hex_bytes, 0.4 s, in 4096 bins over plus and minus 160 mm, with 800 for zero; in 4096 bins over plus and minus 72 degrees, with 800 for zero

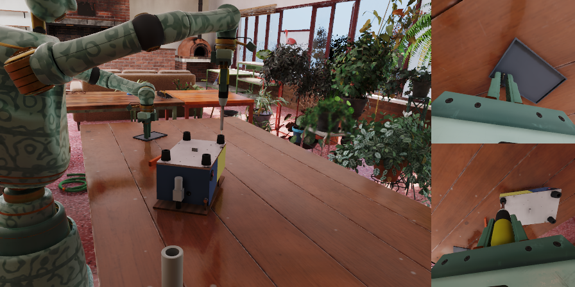R 32 133 1080, 0 100 0, -10 0 -99, 33. L -315 436 1529, -1 100 0, 22 0 98, 13. Base. Camera 459, 1 29 96, 100 -4 0

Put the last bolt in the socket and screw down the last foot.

800800800800800800CC18067FB868800800800E23800800800
